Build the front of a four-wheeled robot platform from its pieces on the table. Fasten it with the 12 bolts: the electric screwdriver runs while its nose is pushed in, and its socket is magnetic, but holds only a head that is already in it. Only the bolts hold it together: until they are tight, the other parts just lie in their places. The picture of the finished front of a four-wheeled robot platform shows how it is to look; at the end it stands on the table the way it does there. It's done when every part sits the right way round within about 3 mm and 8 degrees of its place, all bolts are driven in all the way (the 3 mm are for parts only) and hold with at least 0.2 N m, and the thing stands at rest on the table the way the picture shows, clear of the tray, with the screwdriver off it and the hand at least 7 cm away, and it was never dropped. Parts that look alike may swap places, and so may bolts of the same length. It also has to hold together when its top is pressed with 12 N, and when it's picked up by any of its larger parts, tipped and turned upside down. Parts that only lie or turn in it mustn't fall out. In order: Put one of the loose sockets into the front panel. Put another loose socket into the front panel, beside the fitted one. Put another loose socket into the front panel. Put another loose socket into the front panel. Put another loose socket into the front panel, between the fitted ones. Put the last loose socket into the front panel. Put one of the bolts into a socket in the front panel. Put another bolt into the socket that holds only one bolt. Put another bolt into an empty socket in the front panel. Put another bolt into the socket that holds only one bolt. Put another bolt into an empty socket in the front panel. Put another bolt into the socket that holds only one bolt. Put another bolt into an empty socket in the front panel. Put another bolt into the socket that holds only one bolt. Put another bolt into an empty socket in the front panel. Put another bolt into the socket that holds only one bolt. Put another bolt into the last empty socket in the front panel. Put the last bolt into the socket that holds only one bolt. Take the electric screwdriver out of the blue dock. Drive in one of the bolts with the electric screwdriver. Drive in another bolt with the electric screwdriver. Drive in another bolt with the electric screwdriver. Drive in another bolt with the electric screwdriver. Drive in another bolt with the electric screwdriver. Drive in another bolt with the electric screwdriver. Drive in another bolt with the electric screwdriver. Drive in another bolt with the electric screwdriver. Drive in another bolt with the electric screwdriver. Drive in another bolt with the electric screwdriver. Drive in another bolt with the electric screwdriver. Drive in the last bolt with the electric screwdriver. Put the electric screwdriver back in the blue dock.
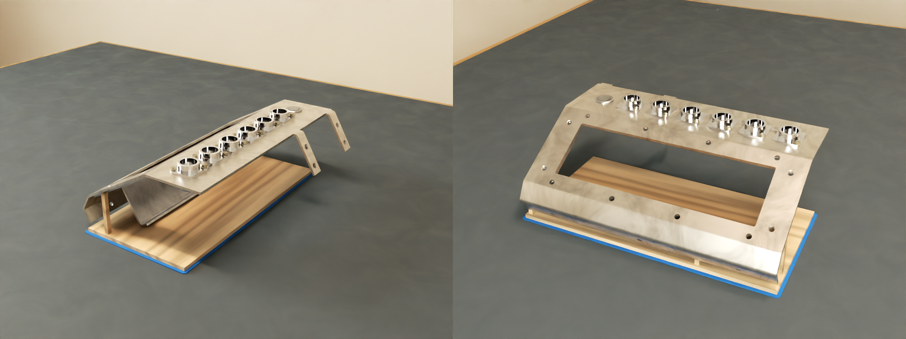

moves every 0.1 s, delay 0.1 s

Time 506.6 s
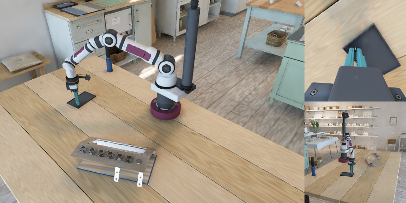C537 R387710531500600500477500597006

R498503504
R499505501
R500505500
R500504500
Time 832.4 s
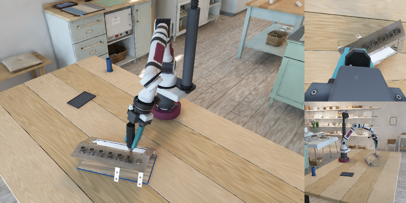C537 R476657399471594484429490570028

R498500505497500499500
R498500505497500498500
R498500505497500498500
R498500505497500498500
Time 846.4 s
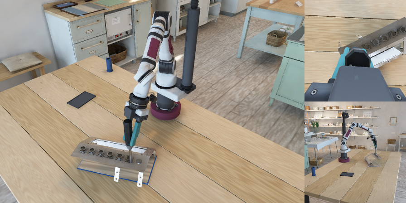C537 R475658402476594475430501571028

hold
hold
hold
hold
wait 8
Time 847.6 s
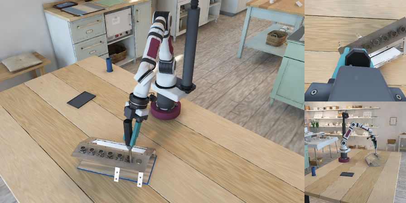C537 R475658402476594475430501571028

hold
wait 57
R500498500
R500493500
R500488501
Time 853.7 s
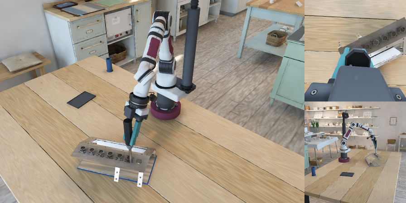C537 R475658402476594475430500571028

R499480503
R494475508
R488473515500501500500
R479479527500502500500
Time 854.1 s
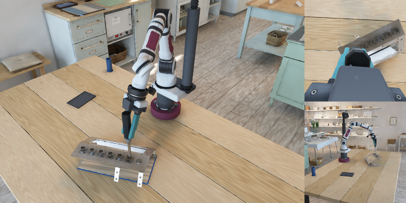C537 R472648406476594475430501571028

R470487538500504500500
R466493543501506500500
R464496545501508501500
R463498546501509501500
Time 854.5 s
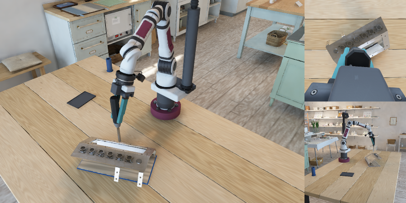C537 R459645422474594476435502576028

R464499546501510501500
R467499547501511500500
R469499549501511500500
R472500552501511501500
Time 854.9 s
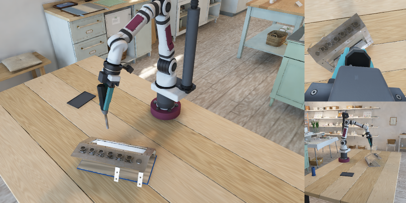C537 R445644441472594480447502584028

R476501554501511501500
R480500555502511501500
R482499555502511500500
R484501556501511500500
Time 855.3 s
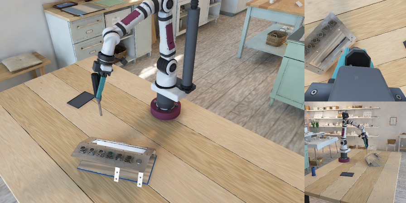C537 R436644463469594484460502592028

R485503557501511500500
R487503556502511501500
R487502555502511501500
R488501556502511500500
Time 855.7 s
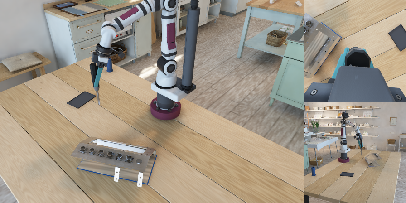C537 R430646486466593489474502596028

R489499557501511500500
R491499558501511500500
R492501558502511500500
R491502558502511500500
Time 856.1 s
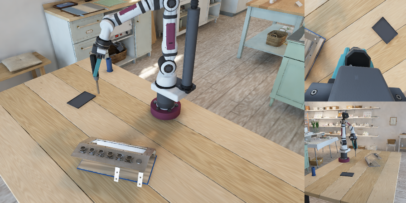C537 R425646509465594494488502599028

R491502558502511500500
R492501558501511500500
R493501559501510500500
R493501560502511500500
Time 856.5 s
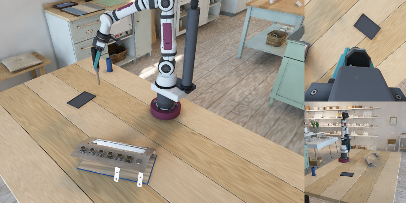C537 R422647533465594499503502600028

R493501560502511500500
R494500558501511500500
R495500556501511501500
R496501557502511501500
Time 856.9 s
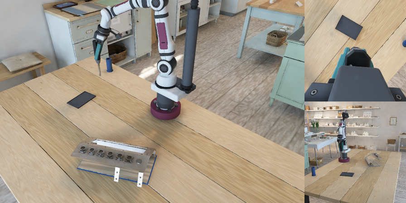C537 R419647557465594504518502598028

R496501559502511500500
R497502558501511500500
R498502557501511500500
R499501558501511500500
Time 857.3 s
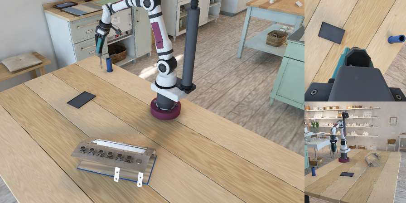C537 R418648580466594509532502595028

R500500559502510500500
R501501559502510501500
R502502558501510501500
R501503558501510500500
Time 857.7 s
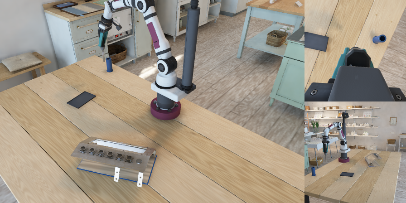C537 R418649604468594514545502589028

R500504557501509500500
R499506555502506500500
R498508552502504501500
R499513543
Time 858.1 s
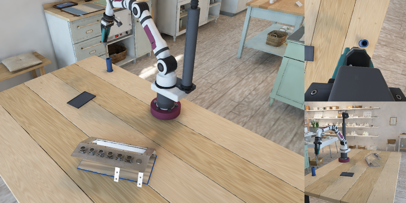C537 R417651627470594517553501585028

R500518532501502501500
R501524518
R501528508
R500530502
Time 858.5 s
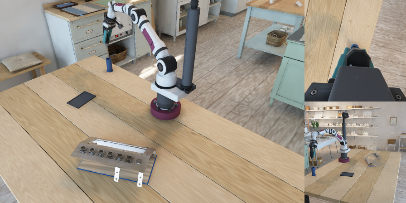C537 R418661635470594518554501584028

R500530500
R501530500
R501530500
R501528500
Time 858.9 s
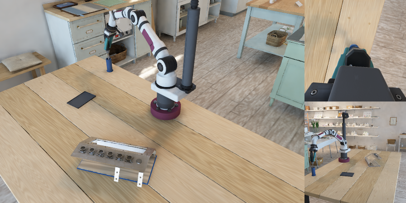C537 R418674636470594518554501584028

R501523500
R501519500
R500515499
R500511499
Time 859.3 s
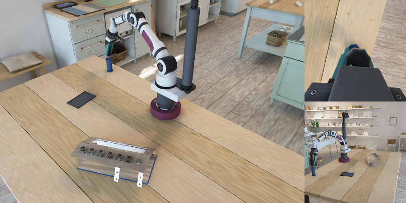C537 R418681636470593519554501584028

R500511499
hold
R500512499
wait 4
R499512499499500500516
hold
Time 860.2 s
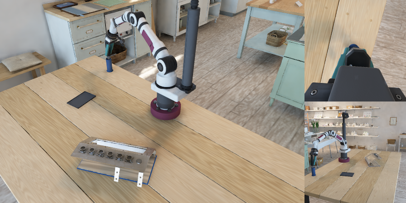C537 R418683635470593519554500584033

R499507501
hold
R501499499
R503498497
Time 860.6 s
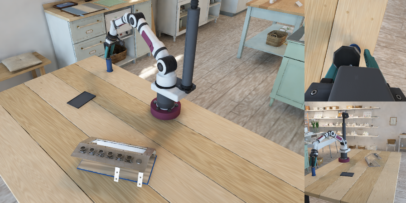C537 R418684636470593519554501584044

R506495495
R511491493
R515488489
R520484485
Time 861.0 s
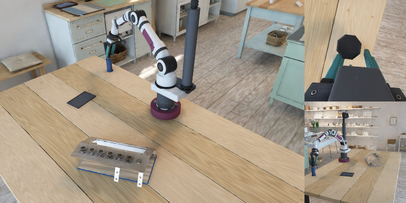C537 R422681633469593519554501584044

R523481481
R525480480
R524481481
R522484483
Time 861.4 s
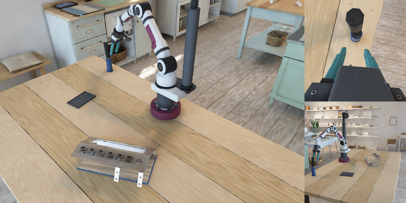C537 R432673625469593520555500584044

R519487487
R514490491
R509493494
hold
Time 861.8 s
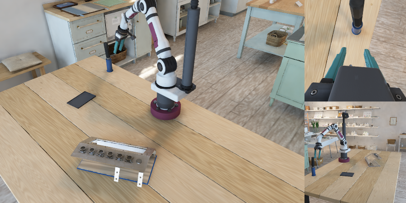C537 R438669621469593519554501584044

R502499499
hold
R500500500
hold
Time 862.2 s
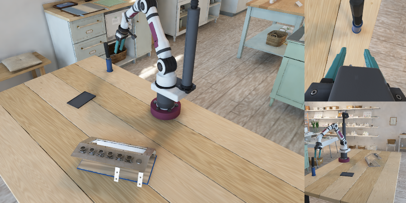C537 R438668621470593519554501584044

hold
hold
hold
hold
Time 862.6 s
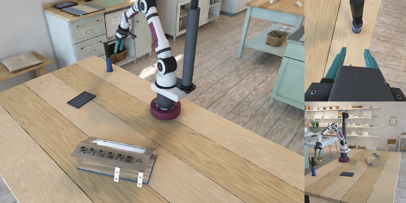C537 R438668621470593519554501584044

done
